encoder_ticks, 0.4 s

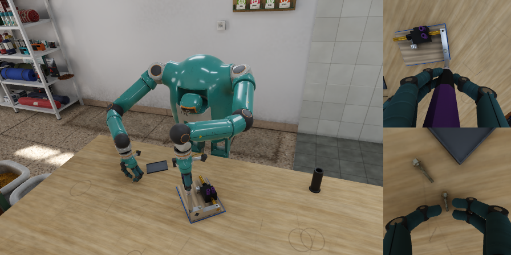R joints 51 48 -48 94 63 -88 -34, 465 -216 17, 1 4 -100, 15 99 4, 17, tips 0 -18 129, 12 16 131, -12 16 131. L joints 82 32 -41 59 65 -107 -114, 591 161 209, -2 1 -100, 87 50 -1, 16, tips 0 17 145, 12 -15 146, -12 -19 146. Torso joints 478. Base. Camera 1220 502 906, -77 -37 -53, -38 92 -9
2631,2590,1504,3117,2763,1045,1661,17,0,-18,129,12,16,131,-12,16,131,2981,2414,1579,2724,2785,828,746,16,0,17,145,12,-15,146,-12,-19,146,478,0,0,2048

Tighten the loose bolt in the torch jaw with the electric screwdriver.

2632,2591,1505,3119,2763,1044,1662,17,0,-17,129,12,16,131,-12,16,131,2976,2413,1578,2726,2785,831,746,1,0,-13,129,12,9,135,-12,7,134,477,0,0,2048
